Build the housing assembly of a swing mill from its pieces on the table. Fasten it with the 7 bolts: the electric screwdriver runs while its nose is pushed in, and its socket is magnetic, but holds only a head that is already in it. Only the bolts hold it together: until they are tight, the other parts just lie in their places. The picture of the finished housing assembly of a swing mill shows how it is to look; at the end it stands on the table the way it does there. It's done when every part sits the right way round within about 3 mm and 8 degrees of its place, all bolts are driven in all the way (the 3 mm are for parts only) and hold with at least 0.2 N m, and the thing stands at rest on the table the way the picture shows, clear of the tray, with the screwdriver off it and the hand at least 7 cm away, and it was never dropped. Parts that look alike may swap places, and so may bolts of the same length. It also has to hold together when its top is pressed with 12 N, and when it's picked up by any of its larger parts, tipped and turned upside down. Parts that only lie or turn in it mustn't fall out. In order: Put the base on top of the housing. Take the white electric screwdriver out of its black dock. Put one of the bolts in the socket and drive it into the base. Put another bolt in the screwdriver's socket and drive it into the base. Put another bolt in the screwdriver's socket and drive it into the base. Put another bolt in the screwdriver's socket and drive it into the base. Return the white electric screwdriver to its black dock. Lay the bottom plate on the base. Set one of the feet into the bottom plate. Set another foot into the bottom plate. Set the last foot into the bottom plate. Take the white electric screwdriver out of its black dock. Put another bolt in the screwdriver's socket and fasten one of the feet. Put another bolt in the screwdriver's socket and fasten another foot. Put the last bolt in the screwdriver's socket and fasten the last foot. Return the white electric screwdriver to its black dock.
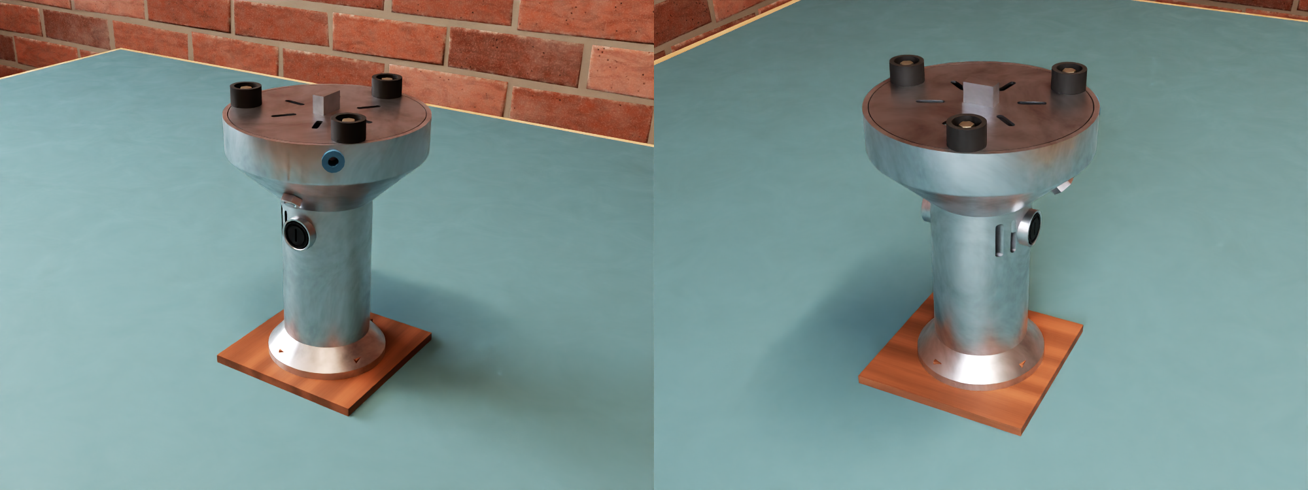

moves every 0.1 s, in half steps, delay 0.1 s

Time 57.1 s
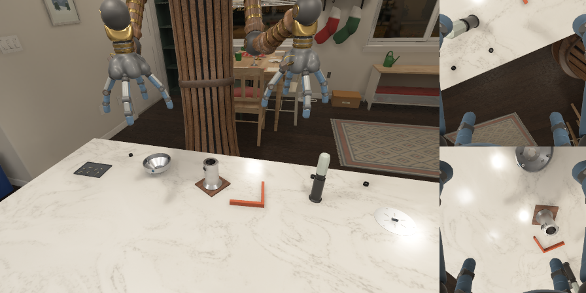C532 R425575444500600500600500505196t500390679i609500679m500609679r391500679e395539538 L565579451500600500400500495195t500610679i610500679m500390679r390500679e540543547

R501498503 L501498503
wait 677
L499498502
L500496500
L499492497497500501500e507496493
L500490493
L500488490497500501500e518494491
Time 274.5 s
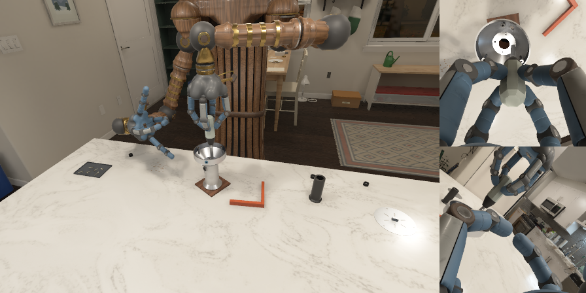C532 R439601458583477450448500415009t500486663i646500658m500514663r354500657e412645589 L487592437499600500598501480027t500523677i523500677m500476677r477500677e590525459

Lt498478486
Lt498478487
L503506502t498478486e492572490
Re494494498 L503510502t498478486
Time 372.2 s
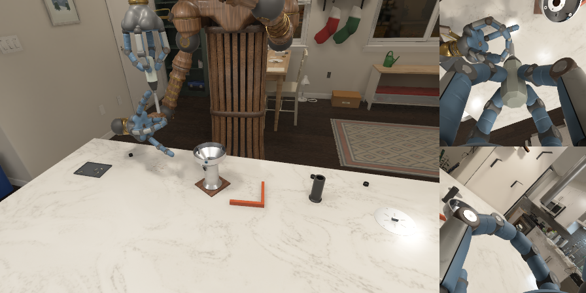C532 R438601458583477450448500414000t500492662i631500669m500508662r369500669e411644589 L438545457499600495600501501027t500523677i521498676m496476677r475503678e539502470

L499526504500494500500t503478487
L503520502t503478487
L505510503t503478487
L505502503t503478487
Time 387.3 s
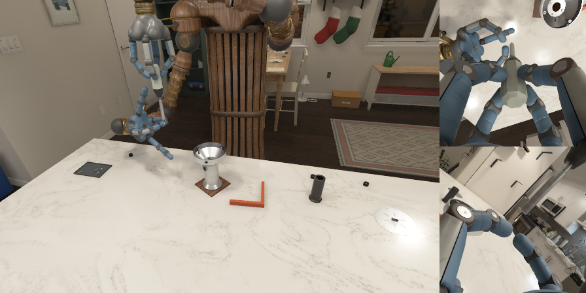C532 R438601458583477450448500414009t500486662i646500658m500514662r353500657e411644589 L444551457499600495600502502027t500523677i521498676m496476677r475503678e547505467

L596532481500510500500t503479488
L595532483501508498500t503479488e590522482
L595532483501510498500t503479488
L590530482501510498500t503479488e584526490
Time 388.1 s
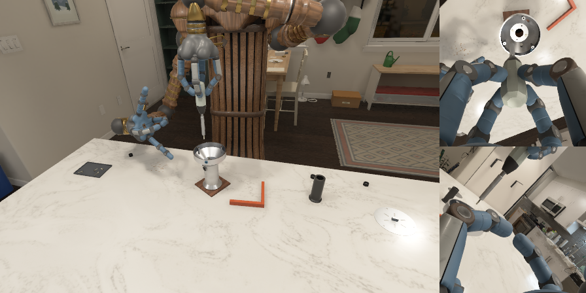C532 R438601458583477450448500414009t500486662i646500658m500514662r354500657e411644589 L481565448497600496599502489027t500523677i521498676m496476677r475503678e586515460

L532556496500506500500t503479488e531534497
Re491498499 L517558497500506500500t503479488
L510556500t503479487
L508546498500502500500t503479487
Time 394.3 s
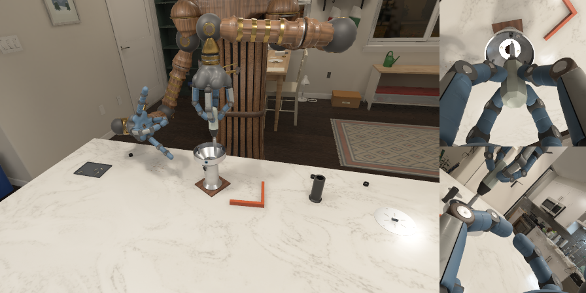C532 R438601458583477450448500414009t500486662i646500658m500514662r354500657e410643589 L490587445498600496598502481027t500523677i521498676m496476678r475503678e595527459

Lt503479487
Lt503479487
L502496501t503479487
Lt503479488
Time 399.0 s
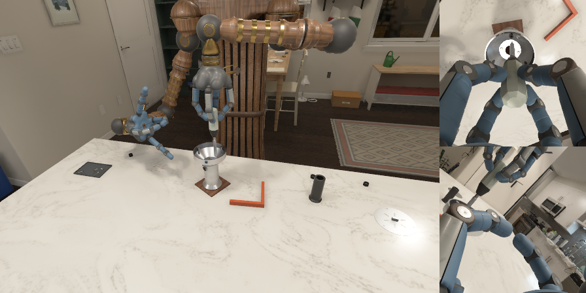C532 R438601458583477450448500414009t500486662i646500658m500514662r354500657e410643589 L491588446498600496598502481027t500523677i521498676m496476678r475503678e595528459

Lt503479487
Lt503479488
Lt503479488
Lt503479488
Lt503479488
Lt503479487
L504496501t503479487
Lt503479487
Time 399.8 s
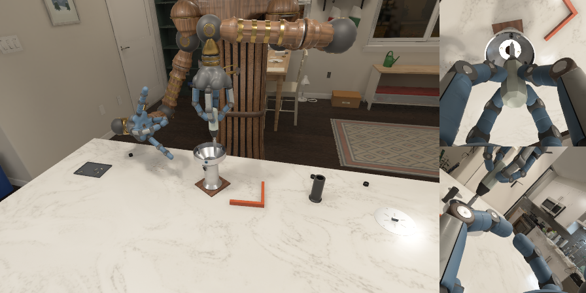C532 R438601458583477450448500414009t500486662i646500658m500514662r354500657e410643589 L491588446498600496598502481027t500523677i521498676m496476678r475503678e595528459

Lt503479488
Lt503479488
Lt503479488
Lt503479487
Lt503479487
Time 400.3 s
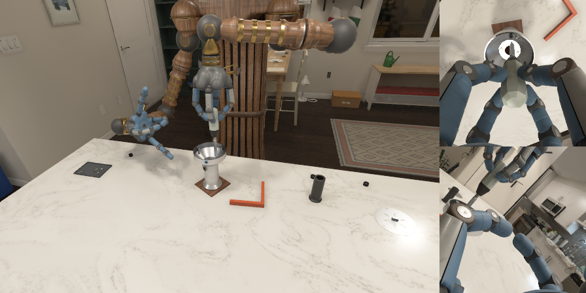C532 R438601458583477450448500414009t500486662i646500658m500514662r354500657e410643589 L491588445498600496598502481027t500523677i521498676m496476678r475503678e595528459

Lt503479487
Lt503479488
Lt503479488
Lt503479488
Lt503479488
Lt503479487
Lt503479487
Lt503479487
Lt503479488
Lt503479488
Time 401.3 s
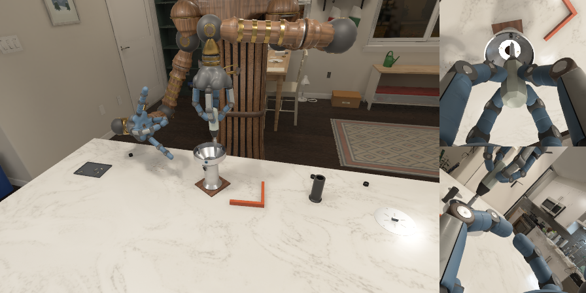C532 R438601458583477450448500414009t500486662i646500658m500514662r354500657e410643589 L491588445498600496598502481027t500523677i521498676m496476678r475503678e595528459

Lt503479488
Lt503479488
Lt503479487
Lt503479487
Lt503479487
Lt503479488
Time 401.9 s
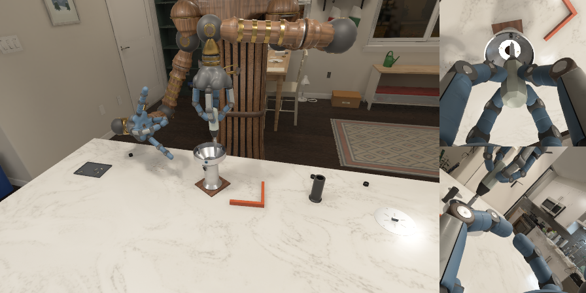C532 R438601458583477450448500414009t500486662i646500658m500514662r354500657e410643589 L491588445498600496598502481027t500523677i521498676m496476678r475503678e595528459

Lt503479488
Lt503479488
Lt503479488
Lt503479487
Lt503479487
Lt503479487
Lt503479488
Lt503479488
Lt503479488
Lt503479487
Lt503479487
Lt503479487
Lt503479488
Lt503479488
Lt503479488
Lt503479488
Lt503479487
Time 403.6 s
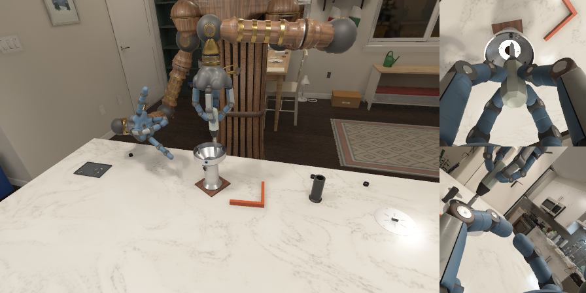C532 R438601458583477450448500414009t500486662i646500658m500514662r354500657e410643589 L491588445498600496598502481027t500523677i521498676m496476678r475503678e595528459

Lt503479487
Lt503479487
Lt503479488
Lt503479488
Lt503479488
Lt503479488
Lt503479487
Lt503479487
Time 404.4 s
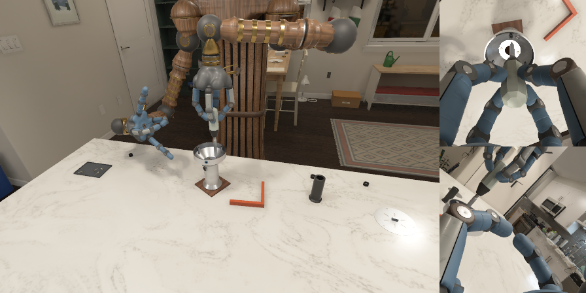C532 R438601458583477450448500414009t500486662i646500658m500514662r354500657e410643589 L491588445498600496598502481027t500523677i521498676m496476678r475503678e595528459

Lt503479487
Lt503479488
Lt503479488
Lt503479488
Lt503479488
Lt503479487
Lt503479487
L504496505t503479488
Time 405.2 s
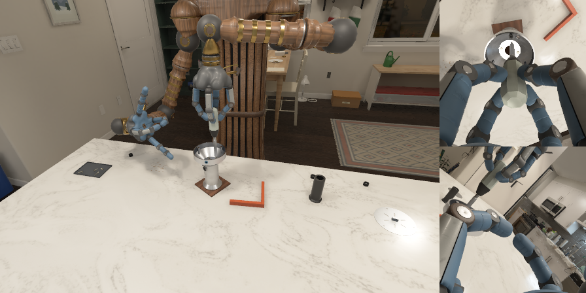C532 R438601458583477450448500414009t500486662i646500658m500514662r354500657e410643589 L491588445498600496598502481027t500523677i521498676m496476678r475503678e595528459

Lt503479488
L503496502t503479488
Lt503479488
Lt503479488
Lt503479488
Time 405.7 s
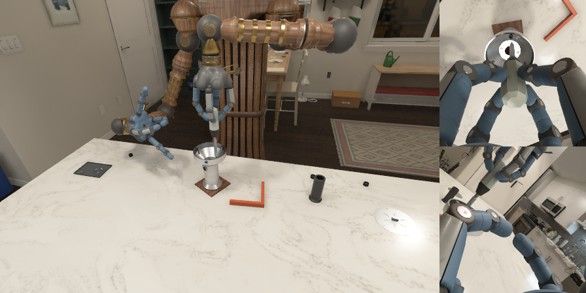C532 R438601458583477450448500414009t500486662i646500658m500514662r354500657e410643589 L491588446498600496598502481027t500523678i521498676m496476678r475503678e596528459

Lt503479487m503530481
Lt503479487
Lt503479488
Lt503479488
Lt503479488
Lt503479488
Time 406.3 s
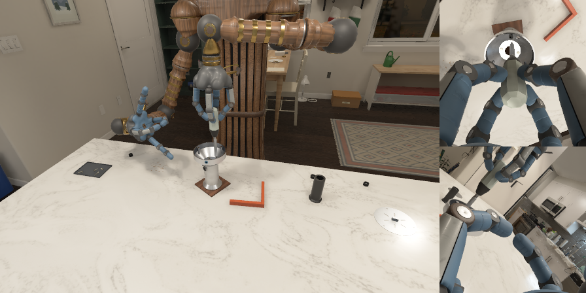C532 R438601458583477450448500414009t500486662i646500658m500514662r354500657e410643589 L491588446498600496598502481027t500523678i521498676m496476678r475503678e596528459

Lt503479488
Lt503479488
Lt503479488
Lt503479488
Lt503479487
Lt503479487
Lt503479488
Lt503479488
Lt503479488
Lt503479488
Lt503479488
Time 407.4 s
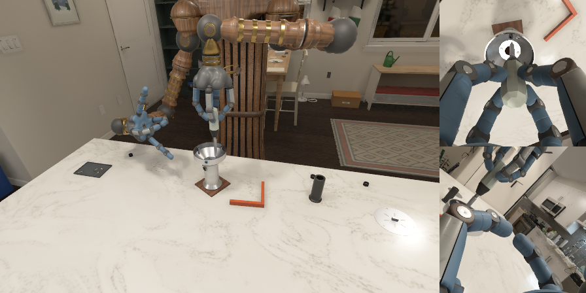C532 R438601458583477450448500414009t500486662i646500658m500514662r354500657e410643589 L491588446498600496598502481027t500523678i521498676m496476678r475503678e596528459

Lt503479488
Lt503479487m502530481
Lt503479487
Lt503479488
Lt503479488
Lt503479488
Lt503479488
Lt503479488
Lt503479488
Lt503479487
Lt503479487
Lt503479488
Lt503479488
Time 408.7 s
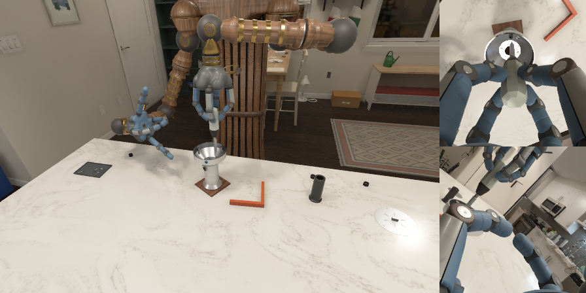C532 R438601458583477450448500414009t500486662i646500658m500514662r354500657e410643589 L491588446498600496598502481027t500523678i521498676m496476678r475503678e596528459

Lt503479488
Lt503479488
Lt503479488
Lt503479488
Lt503479487
Lt503479487
Lt503479488i470501480
Lt503479488
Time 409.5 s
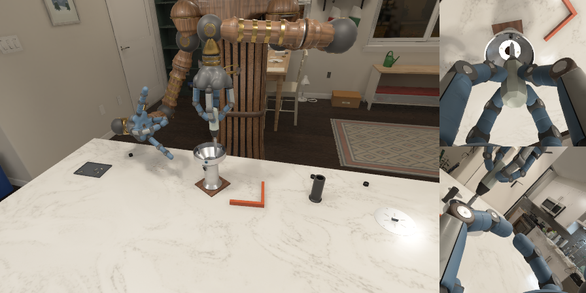C532 R438601458583477450448500414009t500486662i646500658m500514662r354500657e410643589 L491588446498600496598502481027t500523677i521498676m496476678r475503678e596528459

Lt503479488
Lt503479487
Lt503479487
Lt503479488
Lt503479488
Lt503479488
Lt503479488
L502500501t503479488
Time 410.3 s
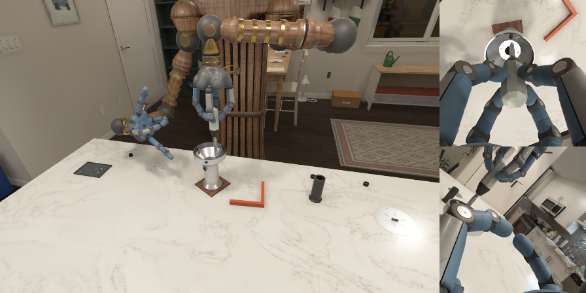C532 R438601458583477450448500414009t500486662i646500658m500514662r354500657e410643589 L491588446498600496598502481027t500523678i521497676m496476678r475503678e596528459

L502504501t503479488
L502504501t503479488
L501502503t503479487
Lt503479487
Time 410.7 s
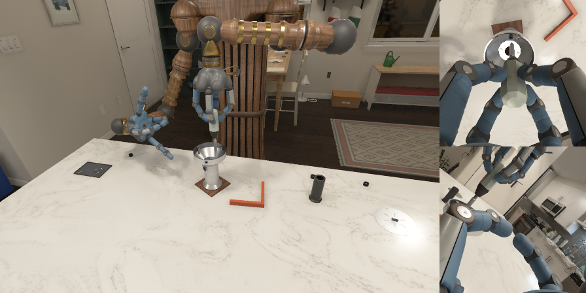C532 R438601458583477450448500414009t500486662i646500658m500514662r354500657e410643589 L491589445498600496598501481027t500523678i521497676m496476678r475503678e596528459

Lt503479487i470502480
L503496502t503479488
Lt503479488
Lt503479488
Lt503479487
Lt503479487
Lt503479487
Lt503479488
Lt503479488
Lt503479488
Lt503479487
Lt503479487
Lt503479487
Lt503479487
Lt503479488
Lt503479488
Lt503479488
Lt503479487
Lt503479487
Lt503479487
Lt503479487
Lt503479488
Lt503479488
Lt503479488
Lt503479487
Lt503479487
Lt503479487
Lt503479487
Lt503479488
Lt503479488
Lt503479488
Lt503479487
Lt503479487
Lt503479487
Lt503479487
Lt503479488
Lt503479488
Lt503479488
Lt503479487
Lt503479487
Lt503479487
Lt503479487
L503498502t503479488
L502504501t503479488
L502510501t503479488
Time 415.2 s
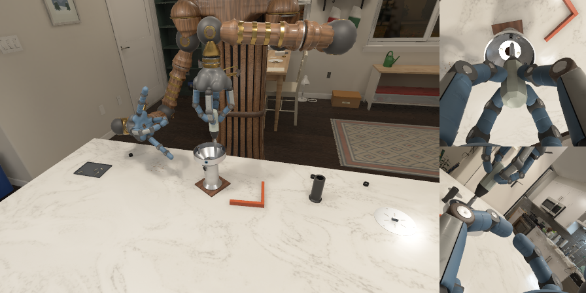C532 R438601458583477450448500414009t500486662i646500658m500514662r354500657e410643589 L491589446498600496598502481027t500523677i521498676m496476678r475503678e596529459

L502510501t503479487
L502510501t503479487
L503512502t503479487
Lt503479488
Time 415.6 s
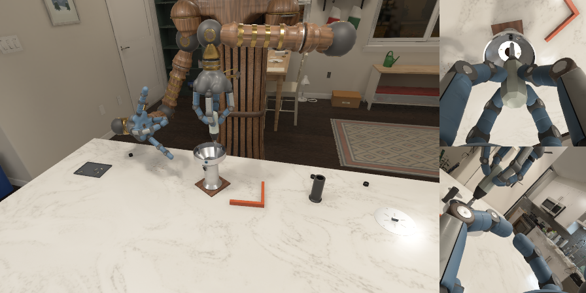C532 R438601458583477450448500414009t500486662i646500658m500514662r354500657e410643589 L491591445498600496598502481027t500523677i521497676m496476678r475503678e595530459

L503506502t503480488i471502481
Lt503480488
Lt503480488
Lt503480488
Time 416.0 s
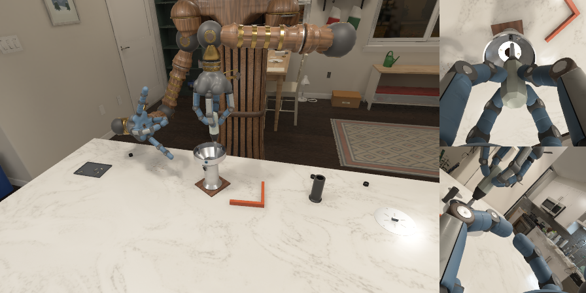C532 R438601458583477450448500414009t500486662i646500658m500514662r354500657e410643589 L491592445498600496598502481027t500523677i521497676m496476678r475503678e596530459

L502506501t503480488e492570494
L502510501t503480488
L503514502500500500500t503480488r531497480
L503510502t500479488i473503482m504531480r532497480
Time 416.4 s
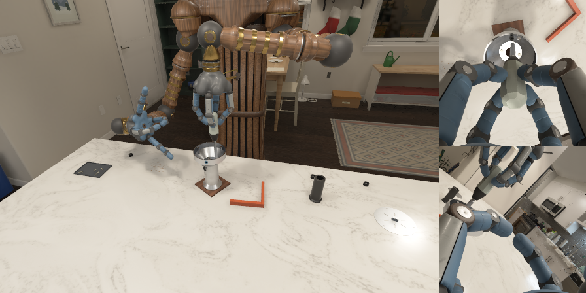C532 R438601458583477450448500414009t500486662i646500658m500514662r354500657e410643589 L490592445497600496598502481027t500523677i521497676m496476678r475503678e594539458

Li473503483
L503512502
R497498505
R486498513 L503512502r532498480
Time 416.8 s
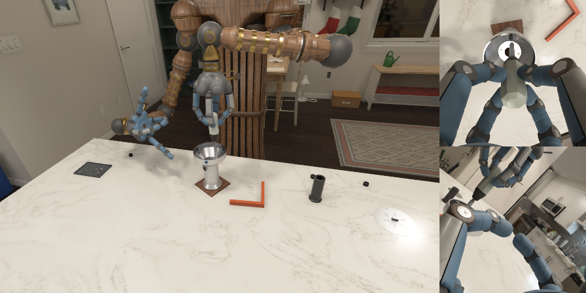C532 R438601458583477450448500414009t500486662i646500658m500514662r354500657e411643589 L491592445497600496598502481027t500522677i521497676m496476677r475502678e595539458

R470498523
R450496534e483498517
R437496539502500504500 L503514502
R428498538509498511500e441472525
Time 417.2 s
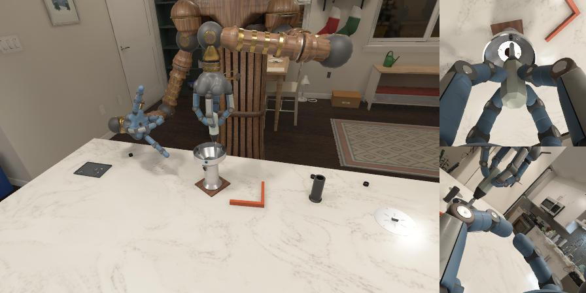C532 R432601462583477449448500415009t500486662i646500658m500514662r354500657e410643592 L491593445497600496598502481027t500522677i521497676m496476677r475502678e595539458

R431498530515498520500
R441496518518500527500
R456496511520500531500
R460494509520500531500e410434513
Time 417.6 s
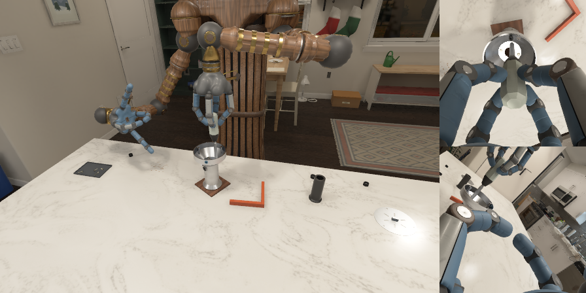C532 R417601469585493448448501415009t500486662i646500658m500514662r354500657e395635597 L490593445497600495598502481027t500522677i521497676m496476677r475502678e595539458

R456494511520500531500
R454498510520500531500
R454502507520500531500
R455504505520500531500
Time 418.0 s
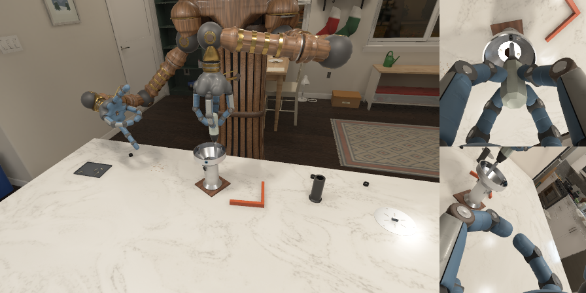C532 R407602470584521449448502415009t500486662i646500658m500514662r354500657e378621600 L491593445497600495598502481027t500522677i521497676m496476677r475502678e595539458

R455504505520500531500e438422498 L503512502
R458506508520500531500 L503512502
R459508506522502532500
R461510504521502534500
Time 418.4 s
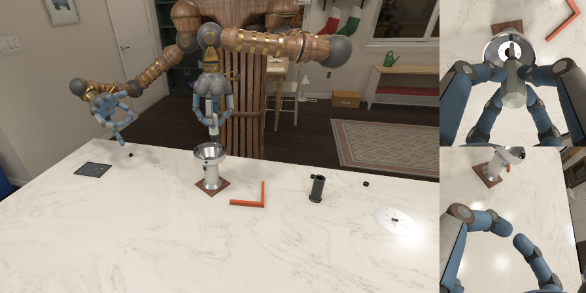C532 R396604472576547455447503415009t500486662i646500658m500514662r354500657e365605600 L490593445497600496598502481027t500522677i521497676m496476677r475502678e595539458

R461514504519500532500 L504512501
R458518505520502531500
R455522508520502531500e466432486 L503514502
R454522510519502532500
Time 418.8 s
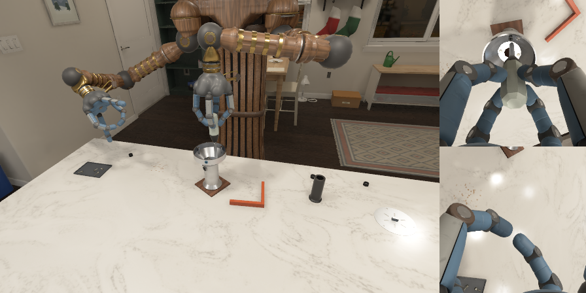C532 R386608473562569463446504416009t500486662i646500658m500514662r354500657e356591597 L491593445497600496598502481027t500522677i521497676m496476677r475502678e595540458

R454524510521502534500
R457526506522502532500
R458528505520500531500
R458534505519500532500
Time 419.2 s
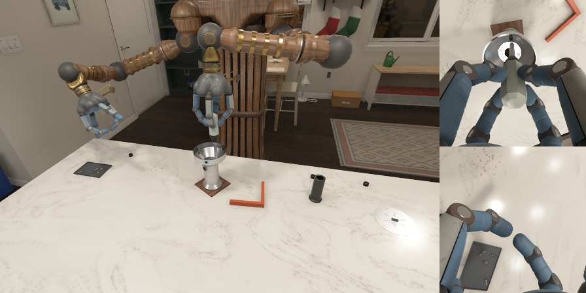C532 R375615475543587474444503417009t500486662i646500658m500514662r354500657e350578594 L491593445497600495598502481027t500522677i521497676m496476677r475502678e595540458

R458538505519502532500e487452469
R459540506521502534500
R457544509521502534500 L503514502
R456554511519502532500
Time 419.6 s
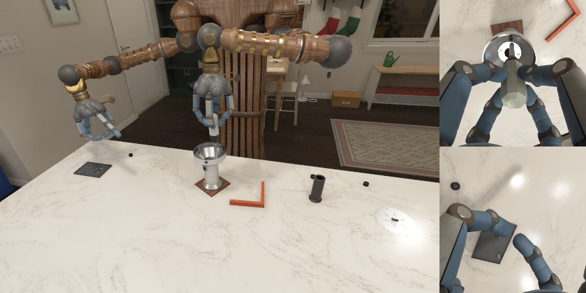C532 R364624476521597488443502418009t500486662i646500658m500514662r354500657e348568588 L491594445498600496598502481027t500522677i521497676m496476677r475502678e595540458

R452564513515502527500
R450572512509502518500e501506484
R457574509505502511500 Li474506484m509531481r533494480
R471570504 L502512501i476508485m512531481r533492480
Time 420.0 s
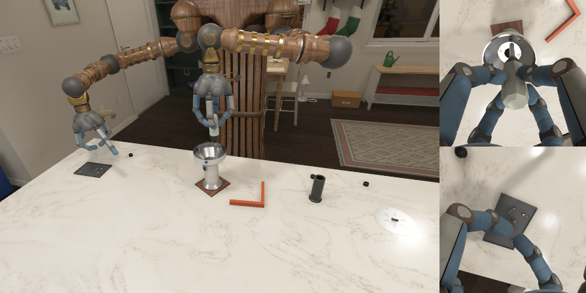C532 R353638479502600499441501419009t500486662i646500658m500514662r354500657e347566584 L491594445498600495598502482027t500522677i519494675m491476677r474506678e595540458

R488560499 Li474505484m507531481
R499542497 Li473504483r532497480
R506524499 Li472503482m503531480
hold
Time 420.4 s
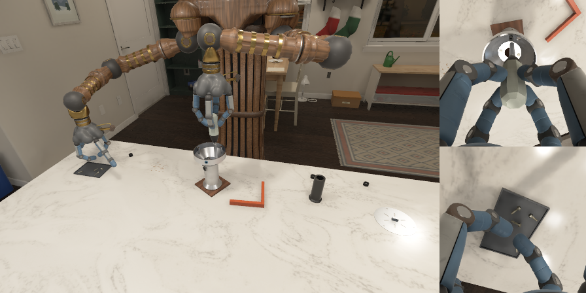C532 R348651479501600500441500419009t500486662i646500658m500514662r354500657e349572583 L490594445497600496598502481027t500523677i522498676m498476677r476502678e595540458

hold
R502498501 Li472502483m502531481
hold
L503514502
Lr531498481
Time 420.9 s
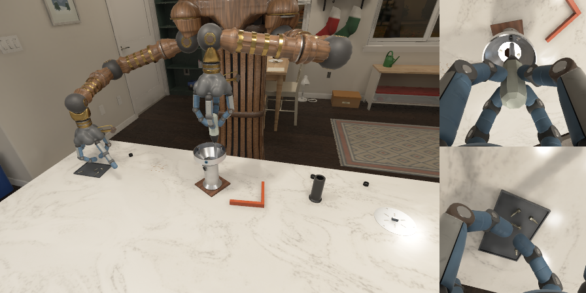C532 R348653479500600500441500419009t500486662i646500658m500514662r354500657e349573583 L490594445497600496598502481027t500523677i522498676m497476677r476502678e595540458

hold
hold
hold
hold
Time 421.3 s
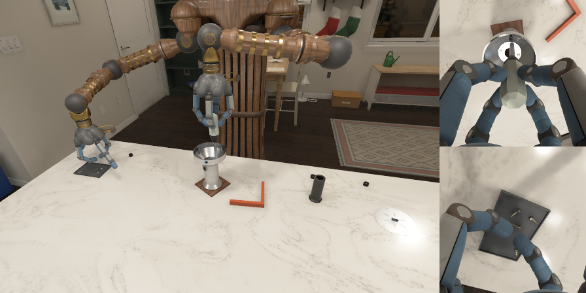C532 R349653479500600500441500419009t500486662i646500658m500514662r354500657e349573583 L491594445497600496598502481027t500523677i522498676m497476677r476502678e595540458

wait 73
R502502501
R502516501500502500500e501502491
R500532500
R500544500502504501500
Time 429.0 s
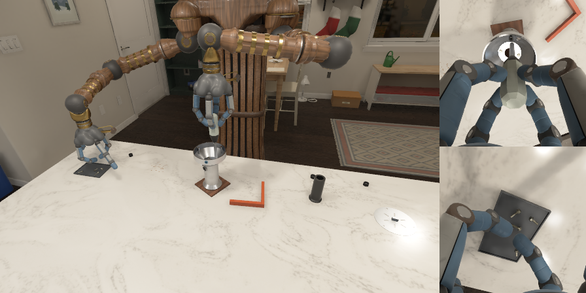C532 R349654479500600500440500420009t500486662i646500658m500514662r354500657e349573583 L491594445497600496598502481027t500523677i522498676m497476677r476502678e595540458

R503550499
R502542497
R503530499
R503518502
